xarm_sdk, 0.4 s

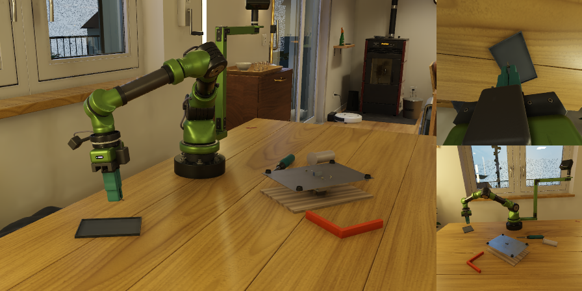R 28 -472 840, 11 2 -99, 30 -95 1, 6. Camera 716 -1305 1244, -43 87 -26, 90 45 1
arm.set_servo_cartesian([27.6, -471.8, 839.8, 179.4, -6.5, 17.5])
arm.set_gripper_position(54)

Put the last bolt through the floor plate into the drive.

arm.set_servo_cartesian([76.5, -454.9, 856.3, 176.6, -11.6, 34.5])
arm.set_gripper_position(0)
